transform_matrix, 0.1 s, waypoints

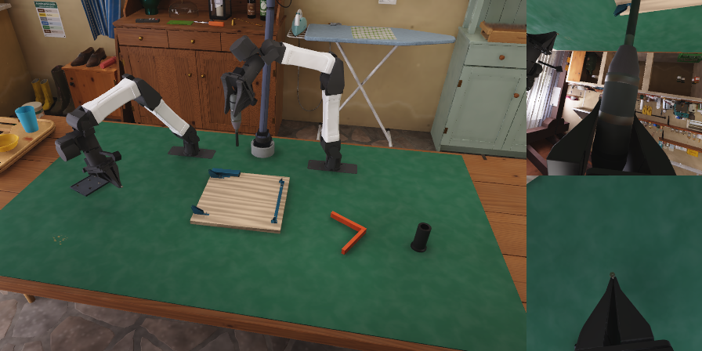R 458 -414 102, 11 32 -94, 96 -28 2, 1. L 290 -51 326, 79 -37 -49, 42 91 0, 35. Camera 1441 267 916, -80 -15 -58, -18 98 0
right matrix: 0.258 0.960 0.110 0.458 0.906 -0.280 0.317 -0.414 0.335 0.018 -0.942 0.102; gripper: 0.001
left matrix: -0.438 0.425 0.792 0.290 0.210 0.905 -0.369 -0.051 -0.874 0.005 -0.486 0.326; gripper: 0.035

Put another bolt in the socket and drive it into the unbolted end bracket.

right matrix: 0.109 0.991 0.083 0.454 0.879 -0.135 0.458 -0.328 0.465 0.023 -0.885 0.112; gripper: 0.000
left matrix: -0.439 0.424 0.792 0.290 0.211 0.905 -0.368 -0.051 -0.873 0.005 -0.487 0.325; gripper: 0.025
